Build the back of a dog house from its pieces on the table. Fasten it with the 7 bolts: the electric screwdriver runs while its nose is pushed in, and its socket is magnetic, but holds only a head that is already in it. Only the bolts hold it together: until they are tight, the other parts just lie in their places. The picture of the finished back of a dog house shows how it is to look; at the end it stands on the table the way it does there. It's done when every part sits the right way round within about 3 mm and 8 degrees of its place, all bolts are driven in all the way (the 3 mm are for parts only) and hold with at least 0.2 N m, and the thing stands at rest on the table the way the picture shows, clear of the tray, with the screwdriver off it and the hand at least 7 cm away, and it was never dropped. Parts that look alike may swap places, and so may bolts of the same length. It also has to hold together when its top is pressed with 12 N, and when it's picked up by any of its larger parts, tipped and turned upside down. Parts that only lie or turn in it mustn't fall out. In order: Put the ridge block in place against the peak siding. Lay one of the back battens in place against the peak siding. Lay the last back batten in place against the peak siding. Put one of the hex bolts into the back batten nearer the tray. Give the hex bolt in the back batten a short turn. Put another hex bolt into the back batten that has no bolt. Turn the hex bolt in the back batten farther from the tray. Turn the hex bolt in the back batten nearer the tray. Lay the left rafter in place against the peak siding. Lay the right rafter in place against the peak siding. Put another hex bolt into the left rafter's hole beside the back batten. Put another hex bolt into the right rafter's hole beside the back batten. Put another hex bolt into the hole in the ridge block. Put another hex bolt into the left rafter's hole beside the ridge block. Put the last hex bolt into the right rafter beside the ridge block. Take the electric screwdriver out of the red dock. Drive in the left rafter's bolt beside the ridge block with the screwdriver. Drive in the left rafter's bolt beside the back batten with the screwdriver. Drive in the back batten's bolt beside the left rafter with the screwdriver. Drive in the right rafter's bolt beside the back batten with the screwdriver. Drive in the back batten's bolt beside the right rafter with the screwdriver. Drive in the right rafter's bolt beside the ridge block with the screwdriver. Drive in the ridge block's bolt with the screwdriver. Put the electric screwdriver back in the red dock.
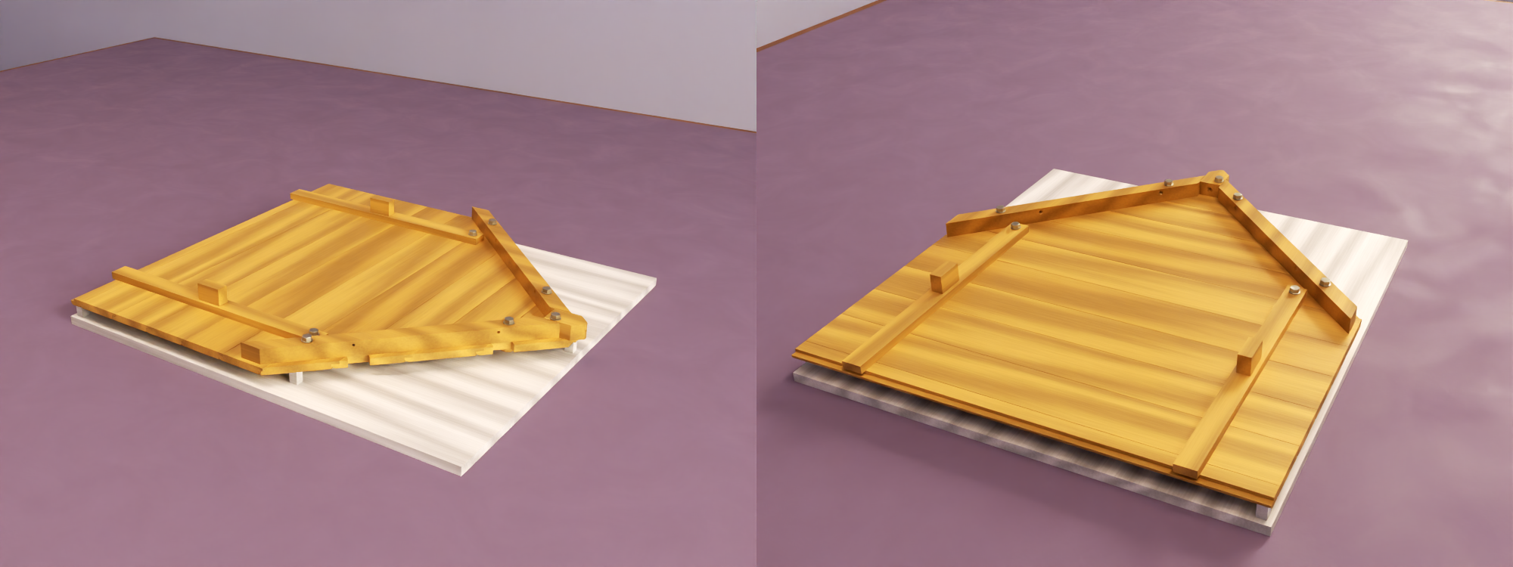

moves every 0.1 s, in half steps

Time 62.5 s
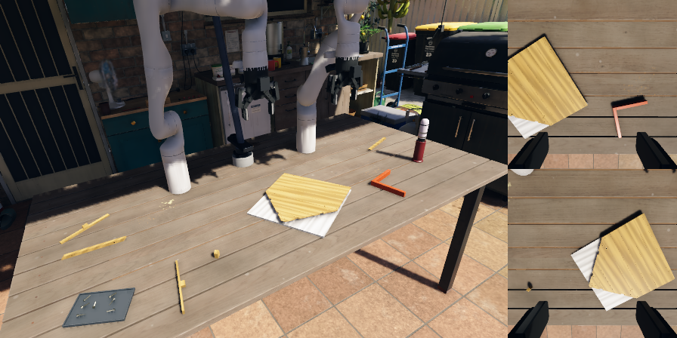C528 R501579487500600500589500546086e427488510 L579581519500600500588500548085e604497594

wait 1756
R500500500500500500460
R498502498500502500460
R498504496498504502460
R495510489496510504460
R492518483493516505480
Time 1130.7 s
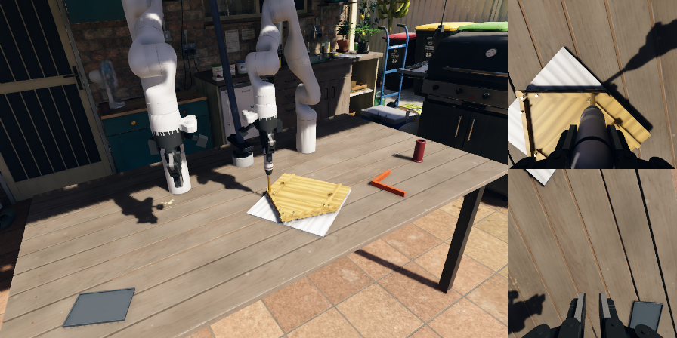C528 R444604431500600500514500401014e421490500 L507619493500600500477500597032e525501560

hold
hold
L502510502
hold
hold
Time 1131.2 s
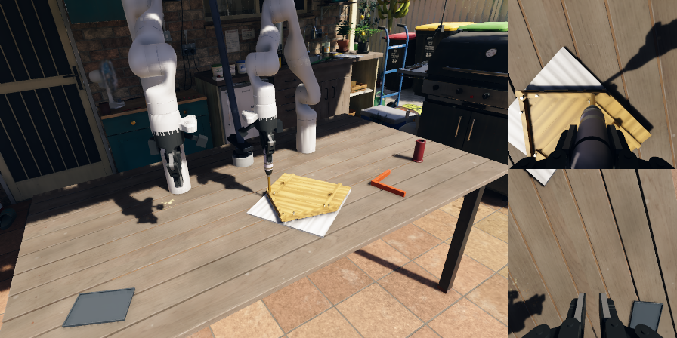C528 R444604431500600500514500401014e421490500 L507619493500600500477500597032e525501559

hold
hold
hold
L500510502
hold
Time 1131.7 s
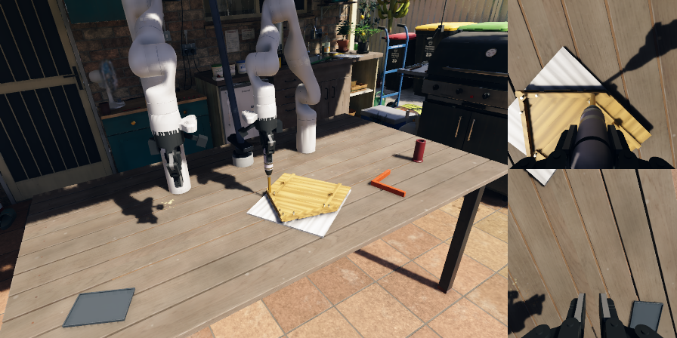C528 R444604431500600500514500401014e421490500 L507619493501600500477500597032e525501559

L502510502
hold
hold
hold
hold
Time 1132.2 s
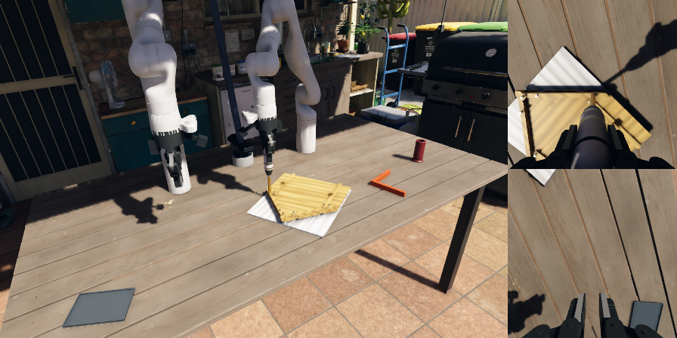C528 R444604431500600500514500401014e421490500 L507619493500600500477500597032e525501559

L502510502
hold
hold
L502512502
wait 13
L502506500
L502500498502498500500
L505498492506498503500e495508487
L507500487510500505500
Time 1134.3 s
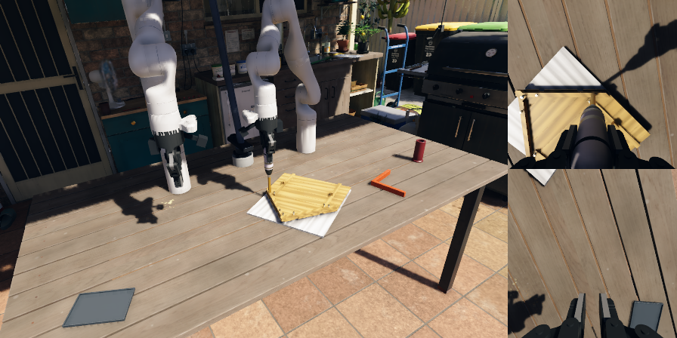C528 R444604431500600500514500401014e421490500 L507618493500600502477498597032e525502558

L510502483513500507500
L512502477517500510500
L515504473521500510500
L515506471523500511500
L515506471521500512500
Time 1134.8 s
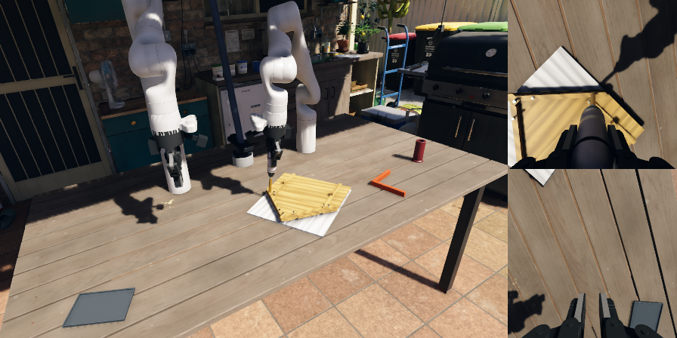C528 R444604431500600500514500401014e421490500 L511619486490597521478478595032e529511542

L515508471521500512500
L513508475517500510500
L510504483511500507500
L505498490506500505500
L503492494
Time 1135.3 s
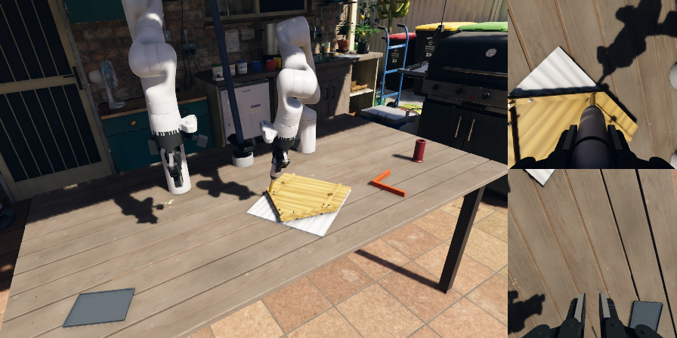C528 R444604431500600500514500401014e421490500 L514621481482592535481462590032e534521527

L500482498
L500474500
L499474506496500498500
L499480514489500493500
L495490526479500488500
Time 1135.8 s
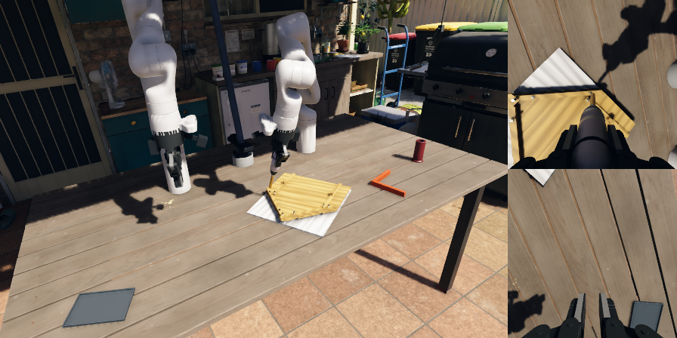C528 R444604431500600500514500401014e421490500 L514616482484594531480466592032e533517532

L494490536471500485500
L496488540468500482500
L496488538468500482500
L497490532471500485500e482456591
L500492522481502490500
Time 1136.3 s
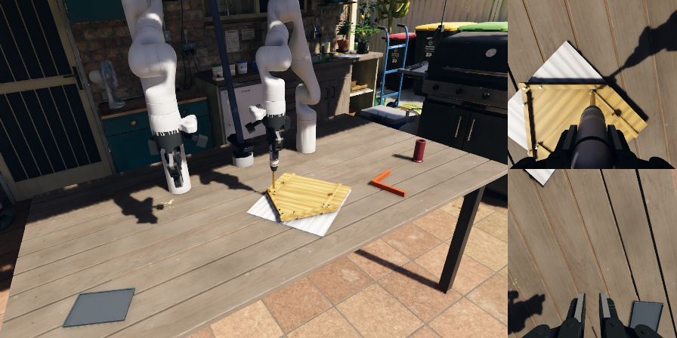C528 R444604431500600500514500401014e421490500 L512614492498600504477495597032e529501558

L501496514489500493500
L501500506
hold
L500500498
hold
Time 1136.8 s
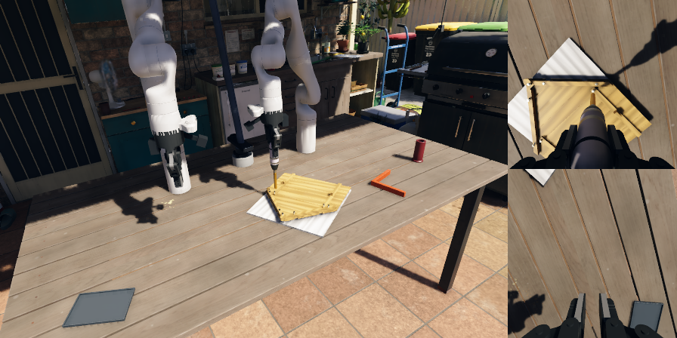C528 R444604431500600500514500401014e421490500 L513614493501600499476501597032e528499562

L500500500
hold
hold
hold
hold
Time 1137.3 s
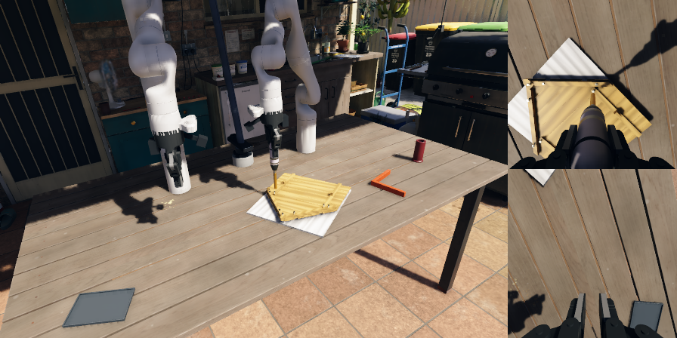C528 R444604431500600500514500401014e421490500 L513614493501600499476501597032e528499562

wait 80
L498502500
L498504500
L496506500
L494508497
L494508499
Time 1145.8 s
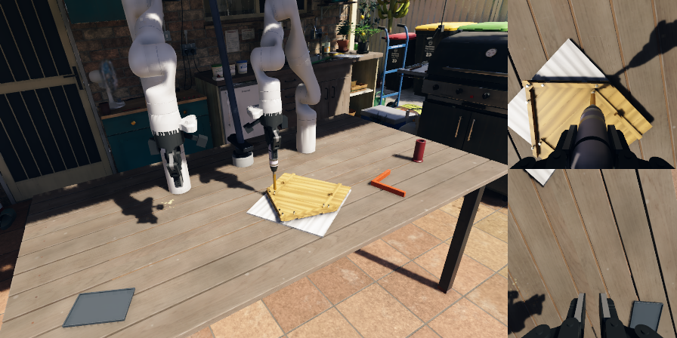C528 R444604431500600500514500401014e421490500 L512616493501600499476501597032e527500561

L498504500
L500502500
L500502500
L500502500
L500502500
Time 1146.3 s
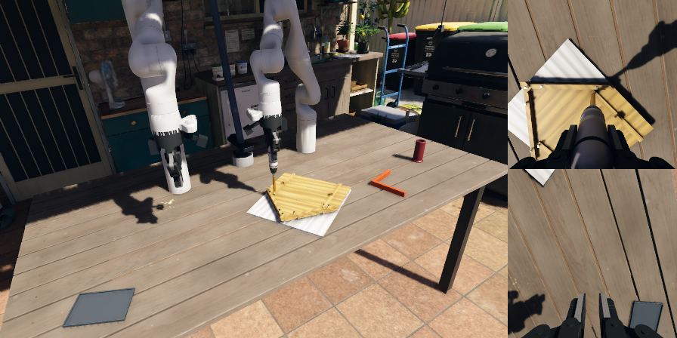C528 R444604431500600500514500401014e421490500 L511617493501600500476501597032e527500561

L500502500
L500502500
hold
L500502502
hold
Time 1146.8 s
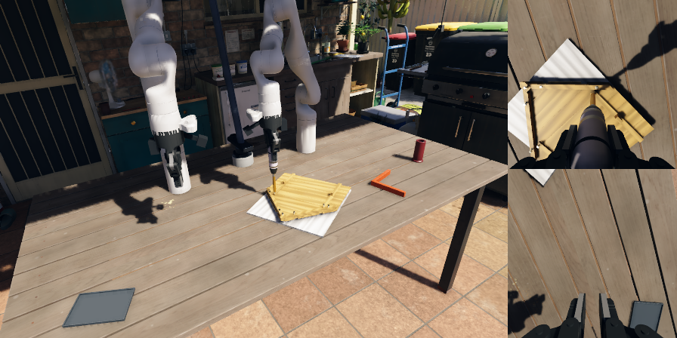C528 R444604431500600500514500401014e421490500 L511618493501600499476501597032e527500561

hold
L500504502
hold
hold
L500502502
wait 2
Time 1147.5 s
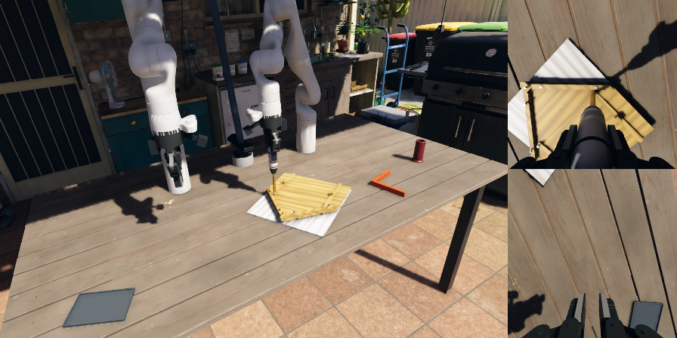C528 R444604431500600500514500401014e421490500 L511618493501600499476501597032e527500561

hold
hold
hold
hold
hold
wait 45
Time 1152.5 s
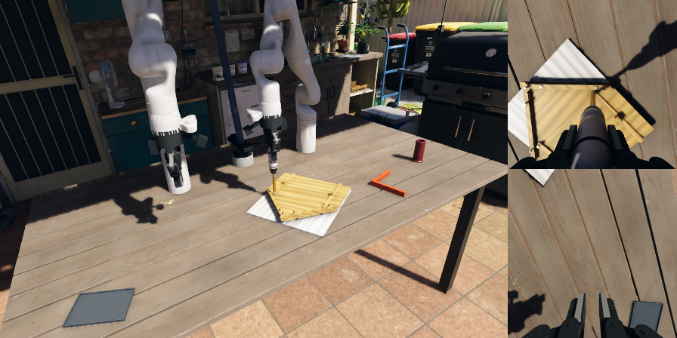C528 R444604431500600500514500401014e421490500 L511618493501600499476501597032e527500561

L500498502
L500494500
L500488498
L502482498
L506482501
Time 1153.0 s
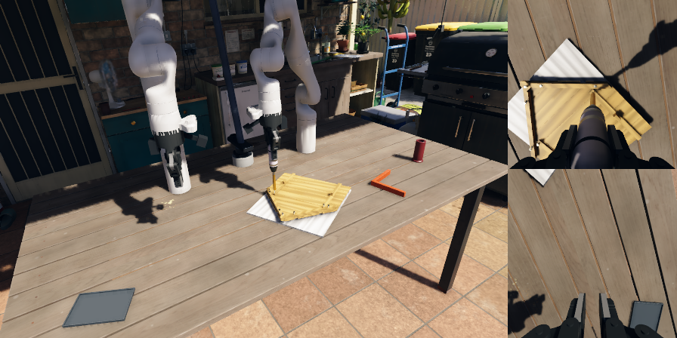C528 R444604431500600500514500401014e421490500 L512616494501600500477501597032e527499562

L506484501
hold
hold
hold
hold
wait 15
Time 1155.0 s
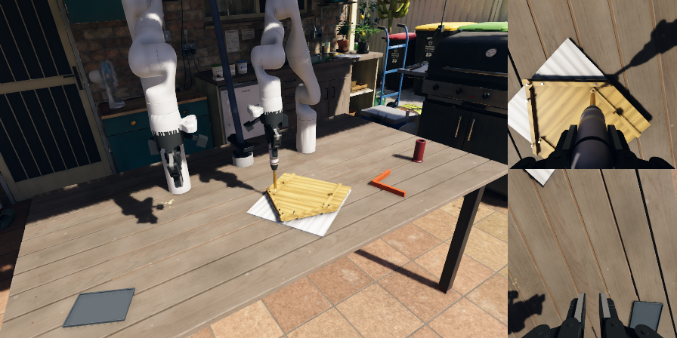C528 R444604431500600500514500401014e421490500 L512614494501600499476501597032e528499562

hold
hold
hold
hold
hold
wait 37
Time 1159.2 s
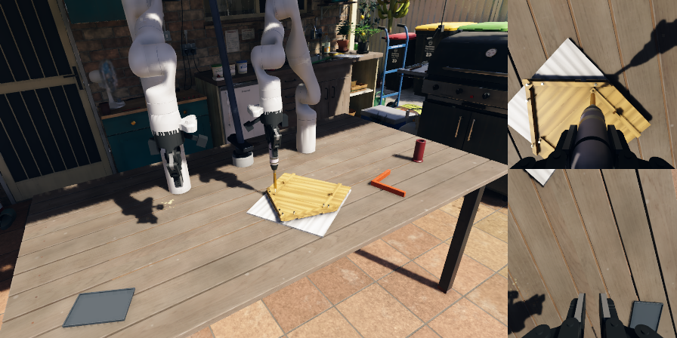C528 R444604431500600500514500401014e421490500 L512614494501600499476501597032e528499562

hold
hold
hold
hold
hold
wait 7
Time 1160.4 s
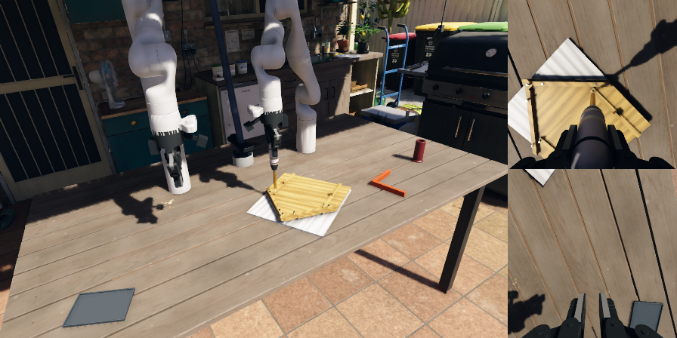C528 R444604431500600500514500401014e421490500 L512614494501600499476501597032e528499562

hold
hold
hold
hold
hold
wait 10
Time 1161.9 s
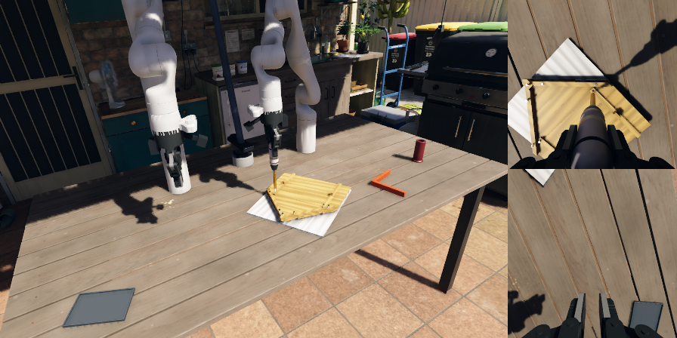C528 R444604431500600500514500401014e421490500 L512614494501600499476501597032e528499562

hold
hold
hold
hold
hold
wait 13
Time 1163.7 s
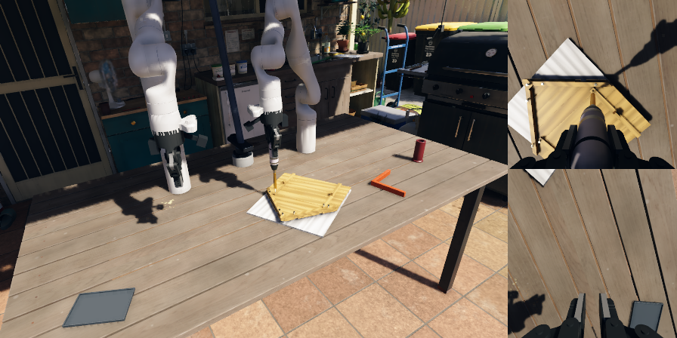C528 R444604431500600500514500401014e421490500 L512614494501600499476501597032e528499562

hold
hold
hold
hold
hold
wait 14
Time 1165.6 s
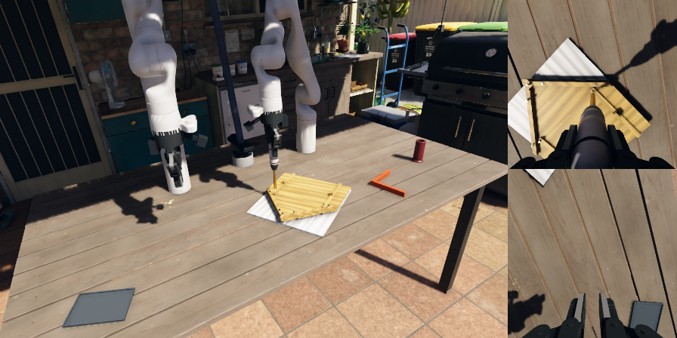C528 R444604431500600500514500401014e421490500 L512614494501600499476501597032e528499562

hold
hold
hold
hold
hold
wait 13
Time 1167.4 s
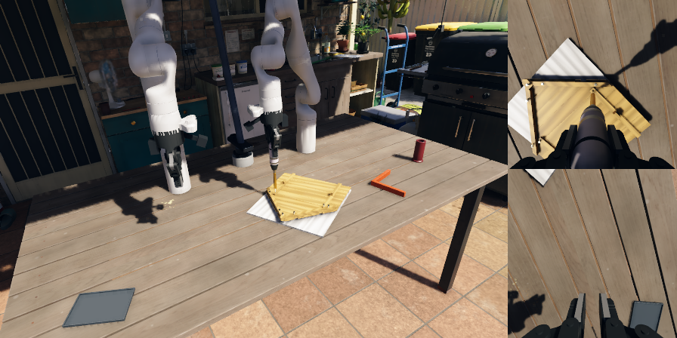C528 R444604431500600500514500401014e421490500 L512614494501600499476501597032e528499562

hold
hold
hold
hold
hold
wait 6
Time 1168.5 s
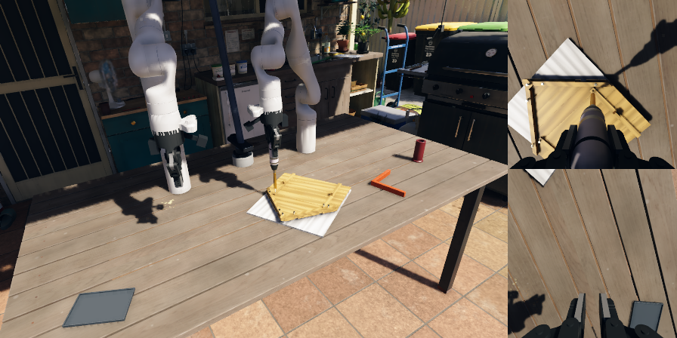C528 R444604431500600500514500401014e421490500 L512614494501600499476501597032e528499562

hold
hold
hold
hold
hold
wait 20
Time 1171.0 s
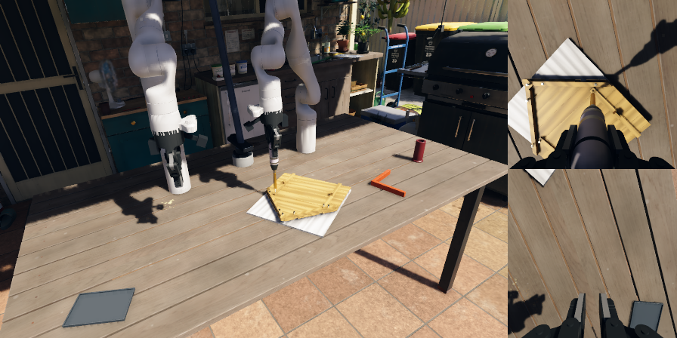C528 R444604431500600500514500401014e421490500 L512614494501600499476501597032e528499562

hold
hold
hold
hold
hold
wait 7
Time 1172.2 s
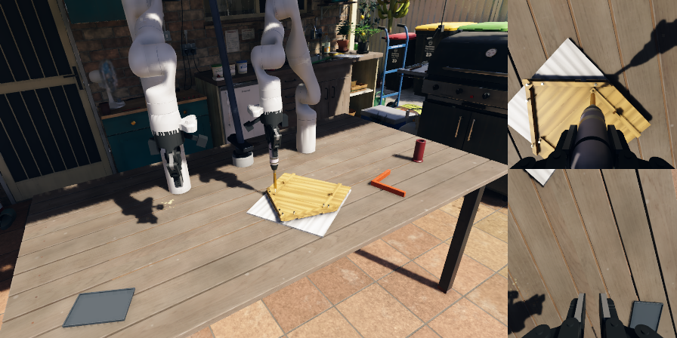C528 R444604431500600500514500401014e421490500 L512614494501600499476501597032e528499562

hold
hold
hold
hold
hold
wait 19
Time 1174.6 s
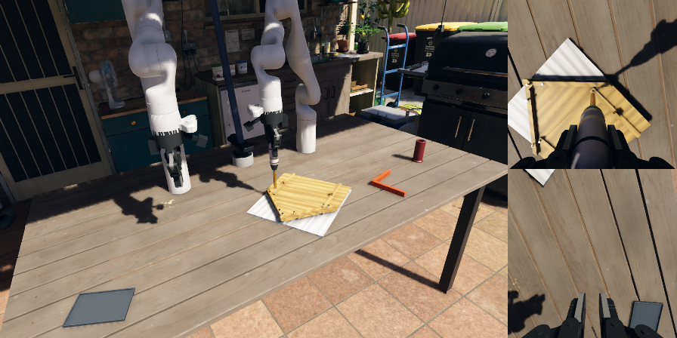C528 R444604431500600500514500401014e421490500 L512614494501600499476501597032e528499562

L498498500
L496500500
L496502500
L496502500
L498500500
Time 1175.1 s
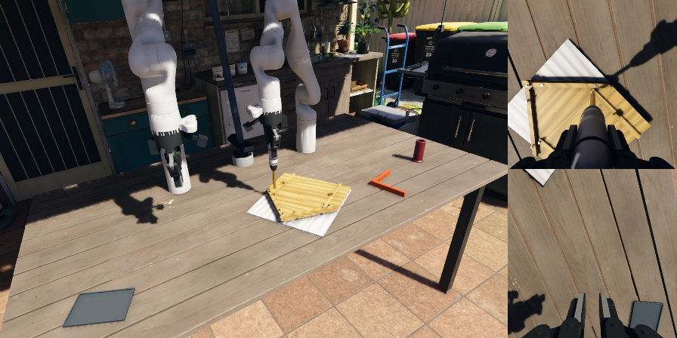C528 R444604431500600500514500401014e421490500 L512615494501600499476501597032e528499562

L500500500
hold
hold
hold
hold
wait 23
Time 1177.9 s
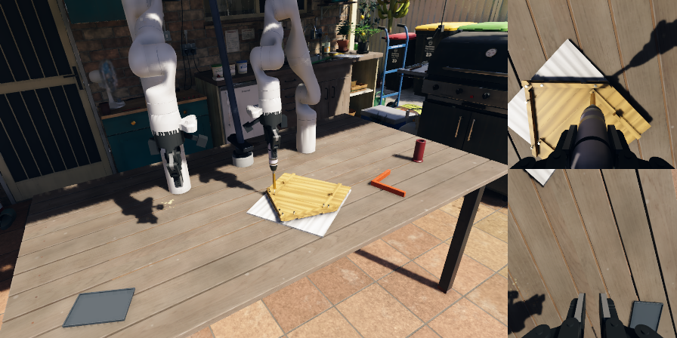C528 R444604431500600500514500401014e421490500 L512615494501600499476501597032e528499562

hold
hold
hold
hold
hold
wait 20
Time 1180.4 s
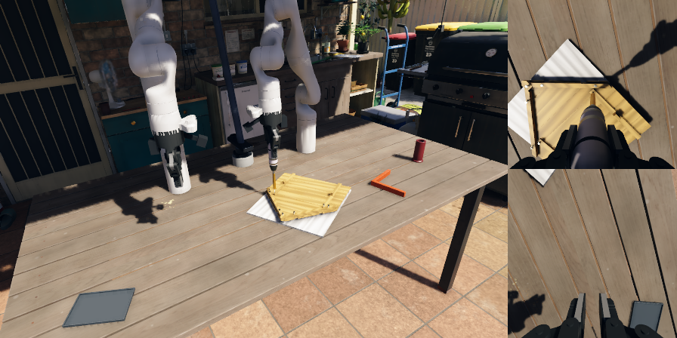C528 R444604431500600500514500401014e421490500 L512615494501600499476501597032e528499562

hold
hold
hold
hold
hold
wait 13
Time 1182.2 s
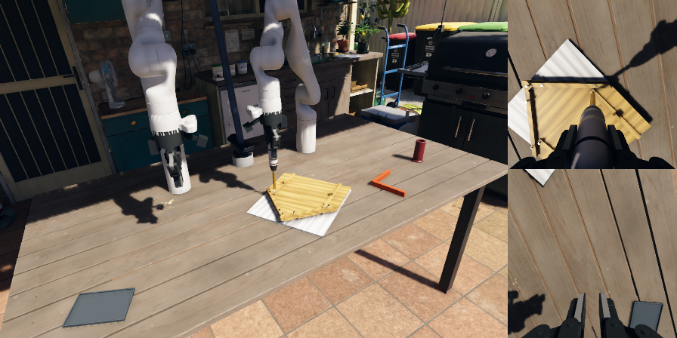C528 R444604431500600500514500401014e421490500 L512615494501600499476501597032e528499562

hold
hold
hold
hold
hold
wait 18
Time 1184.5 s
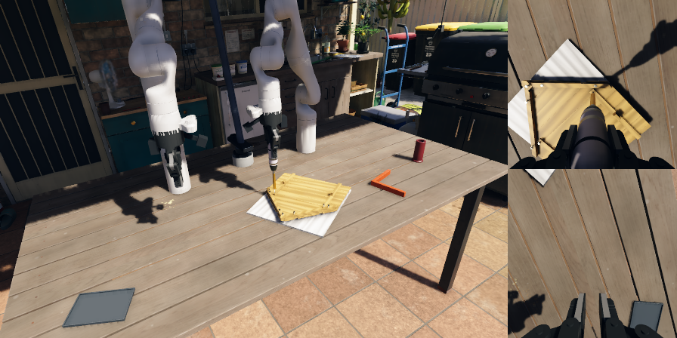C528 R444604431500600500514500401014e421490500 L512615494501600499476501597032e528499562

hold
hold
hold
hold
hold
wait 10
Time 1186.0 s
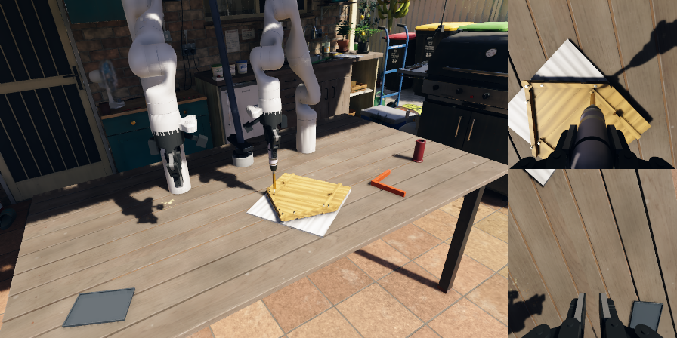C528 R444604431500600500514500401014e421490500 L512615494501600499476501597032e528499562

hold
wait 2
L498500500
hold
L500502500
L500502500
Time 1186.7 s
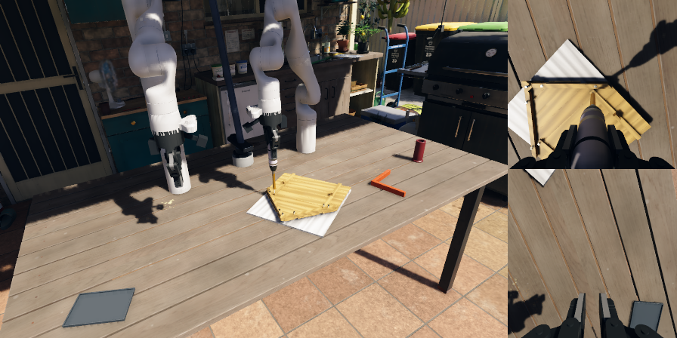C528 R444604431500600500514500401014e421490500 L511615494501600499477501597032e527499562

L500504500
L500504500
L500504500
L500504500
L500506500
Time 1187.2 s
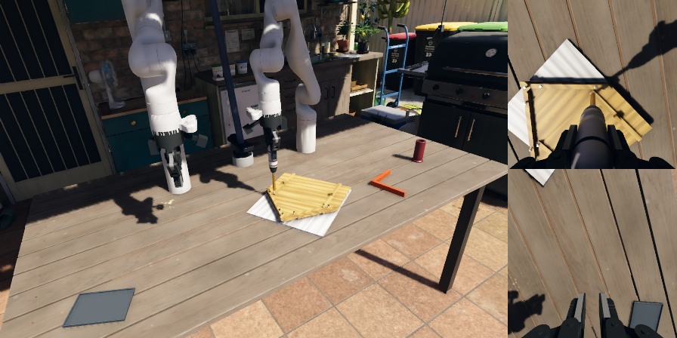C528 R444604431500600500514500401014e421490500 L511617494501600499476501597032e527500561

L500506500
L500504500
L500502500
hold
L500502500
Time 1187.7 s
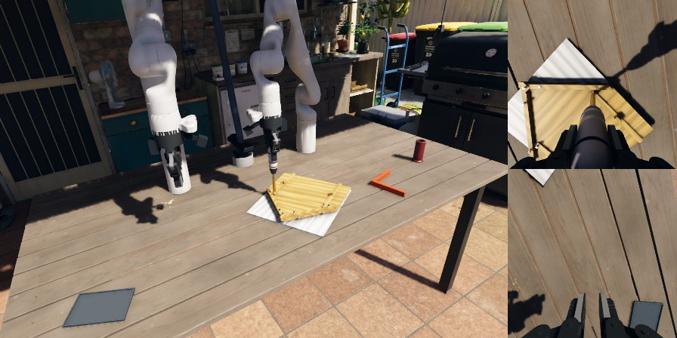C528 R444604431500600500514500401014e421490500 L511618494501600499476501597032e527500561

hold
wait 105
L500504500
L500506500
L500510500
L500512502
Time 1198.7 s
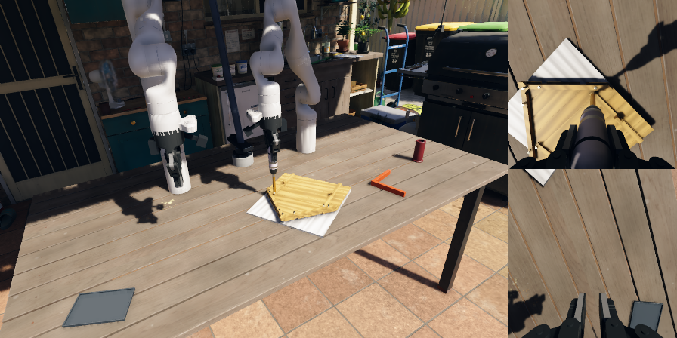C528 R444604431500600500514500401014e421490500 L511619494501600500476501597032e527500561

L502512502
L502512502
hold
hold
hold
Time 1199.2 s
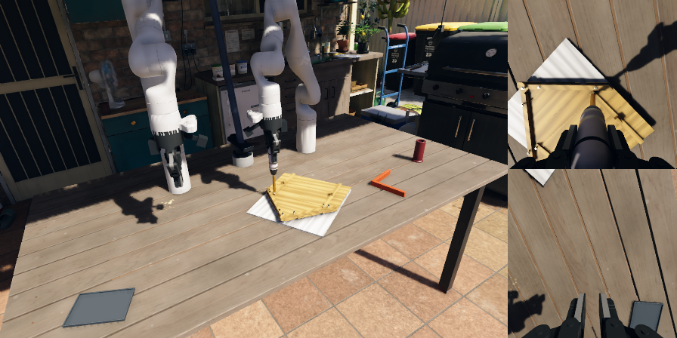C528 R444604431500600500514500401014e421490500 L512619494501600499476501597032e527500561

hold
hold
hold
hold
hold
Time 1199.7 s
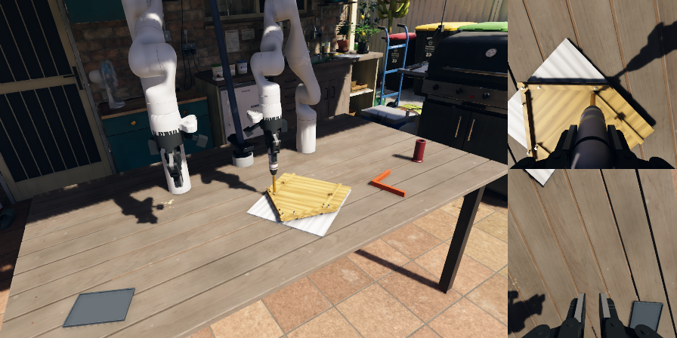C528 R444604431500600500514500401014e421490500 L511619494501600499476501597032e527500561

hold
hold
hold
hold
hold
